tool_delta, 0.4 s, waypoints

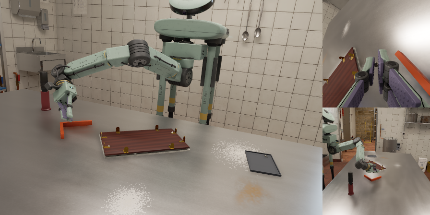R -338 323 876, 38 50 -78, -70 70 11, 5. Base. Camera 403, 2 29 96, 100 -8 0

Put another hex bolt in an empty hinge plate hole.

R494482508485494549495 B500500500
